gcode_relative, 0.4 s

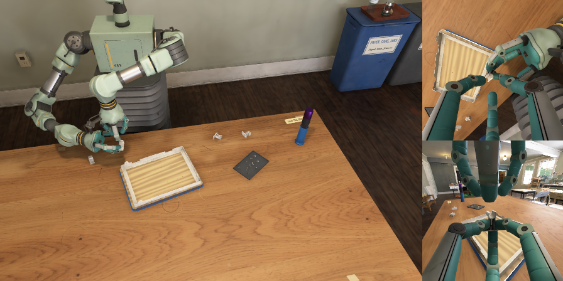R 505 -10 154, 30 95 0, 82 -26 -50, 8, tips 0 -13 145, 10 6 144, -9 6 145. L 502 -7 223, 0 1 -100, -29 -96 -1, 29, tips 0 23 147, 20 -11 147, -20 -11 147. Base. Camera 1437 295 1165, -68 6 -73, 7 100 2

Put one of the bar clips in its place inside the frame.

T1 G91 G1 X0.0 Y0.0 Z0.0 A0.0 B0.0 C0.0 S0.0
T2 G91 G1 X1.2 Y3.0 Z-10.0 A-3.4 B3.1 C5.5 S29.5
